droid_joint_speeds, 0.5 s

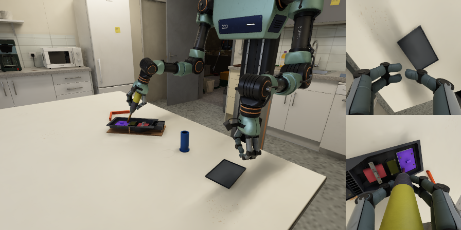R joints 8 4 90 -18 -86 59, 511 -353 906, 20 -38 -90, 45 -78 43, 28, tips 0 -25 146, 12 20 146, -12 20 146. L joints 7 9 89 9 -96 62, 456 290 873, 0 -2 -100, -48 -88 1, 5, tips 0 12 129, 12 -11 131, -12 -10 130. Torso joints 867. Base. Camera 984 568 1221, -59 -73 -35, -78 63 0

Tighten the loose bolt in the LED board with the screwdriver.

[0.00, -0.01, 0.03, -0.01, -0.02, -0.01, 0.90, 0.000, 0.000, 0.000, 0.000, 0.000, 0.000, 0.000, 0.002, 0.001, 0.00, 0.00, 0.00, 0.00, 0.00, 0.00, 0.96, 0.000, 0.000, 0.000, 0.000, 0.000, 0.000, 0.000, 0.000, 0.000, 0.000, 0.000, 0.000, 0.000]
